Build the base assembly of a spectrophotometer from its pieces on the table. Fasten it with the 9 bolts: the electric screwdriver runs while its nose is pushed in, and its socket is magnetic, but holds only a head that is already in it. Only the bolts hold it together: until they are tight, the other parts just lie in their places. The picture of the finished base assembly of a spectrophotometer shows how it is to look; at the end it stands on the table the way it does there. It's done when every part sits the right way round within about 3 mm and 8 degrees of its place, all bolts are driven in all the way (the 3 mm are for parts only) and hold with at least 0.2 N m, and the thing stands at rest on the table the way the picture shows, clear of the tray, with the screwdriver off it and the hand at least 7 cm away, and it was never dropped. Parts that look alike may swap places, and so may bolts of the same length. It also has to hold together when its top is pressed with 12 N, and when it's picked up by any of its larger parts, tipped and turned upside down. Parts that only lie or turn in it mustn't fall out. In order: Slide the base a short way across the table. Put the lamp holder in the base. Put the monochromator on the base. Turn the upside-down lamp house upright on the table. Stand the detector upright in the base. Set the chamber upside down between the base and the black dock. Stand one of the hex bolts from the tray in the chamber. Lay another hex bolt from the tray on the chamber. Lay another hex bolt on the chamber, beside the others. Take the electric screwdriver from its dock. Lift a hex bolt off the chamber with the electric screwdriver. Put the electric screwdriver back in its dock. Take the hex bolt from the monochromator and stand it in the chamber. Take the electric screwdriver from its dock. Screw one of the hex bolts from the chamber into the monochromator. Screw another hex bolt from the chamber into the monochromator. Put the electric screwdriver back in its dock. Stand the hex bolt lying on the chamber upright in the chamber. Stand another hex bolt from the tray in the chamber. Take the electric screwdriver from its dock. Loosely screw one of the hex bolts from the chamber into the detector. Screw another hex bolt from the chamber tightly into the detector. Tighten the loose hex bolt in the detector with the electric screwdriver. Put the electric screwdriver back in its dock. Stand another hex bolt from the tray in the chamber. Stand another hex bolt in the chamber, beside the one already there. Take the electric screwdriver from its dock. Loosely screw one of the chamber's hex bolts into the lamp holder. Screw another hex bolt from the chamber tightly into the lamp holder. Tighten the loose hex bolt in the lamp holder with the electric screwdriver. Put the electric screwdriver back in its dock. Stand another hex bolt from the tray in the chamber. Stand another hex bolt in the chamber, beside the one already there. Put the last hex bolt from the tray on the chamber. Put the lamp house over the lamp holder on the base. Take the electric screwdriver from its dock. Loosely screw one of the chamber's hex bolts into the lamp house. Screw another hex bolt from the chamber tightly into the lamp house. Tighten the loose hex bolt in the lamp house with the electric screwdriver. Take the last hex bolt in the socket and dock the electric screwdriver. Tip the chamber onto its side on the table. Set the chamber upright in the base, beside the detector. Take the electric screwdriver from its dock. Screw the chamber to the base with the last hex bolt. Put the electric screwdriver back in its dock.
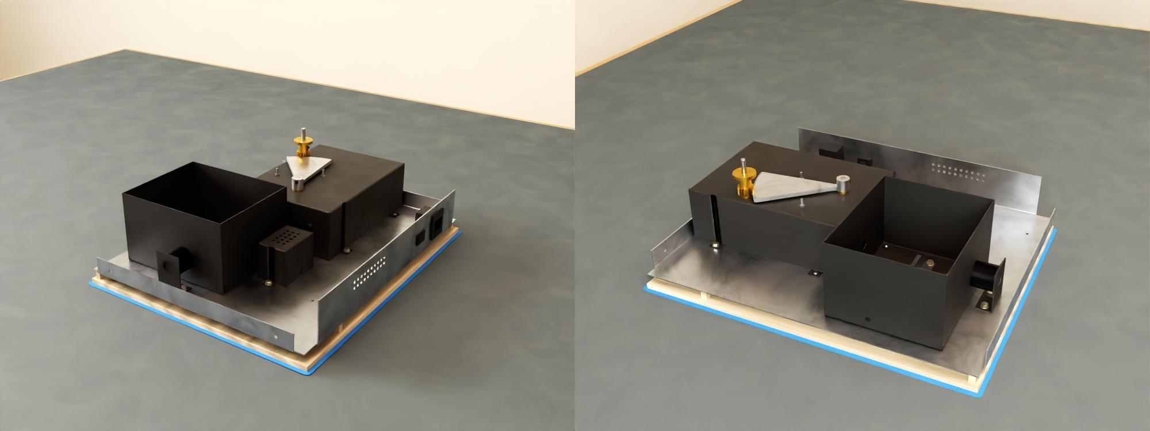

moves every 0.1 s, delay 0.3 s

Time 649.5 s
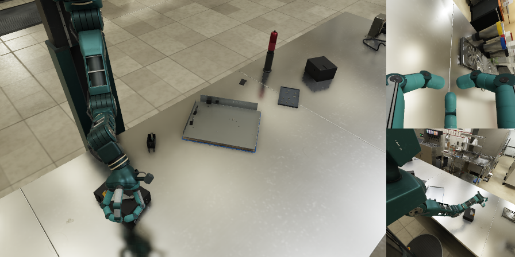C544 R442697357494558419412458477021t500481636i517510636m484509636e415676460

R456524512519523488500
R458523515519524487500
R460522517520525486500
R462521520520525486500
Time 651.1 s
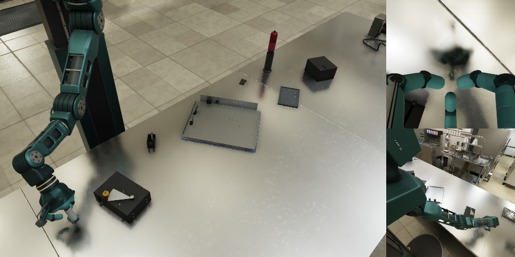C544 R394726381500600500421500562021t500481636i517510636m484509636e390671457

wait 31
R500502500
R501508499500502500500
R501513498500503500500
R501514499
R500511499500501500500
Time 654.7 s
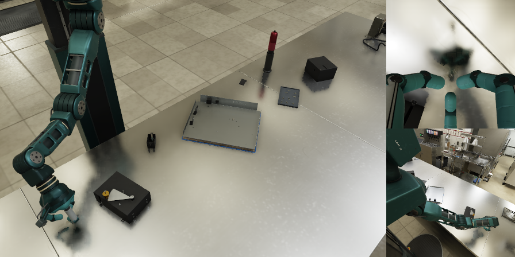C544 R394727380500600500422500562021t500481636i517510636m484509636e390672457

R500509500
R500506500
R500504500
hold
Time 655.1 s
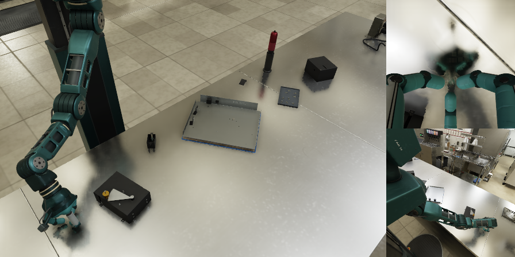C544 R394732380500600500423500564021t500481636i517510636m484509636e390671456

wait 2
Rt500502500i499499500
Ri499499499m501500500
Rt500503499i496498498m503498499
Rt500503498i496497497m504497498
hold
Rt500502499i497498499m503498498
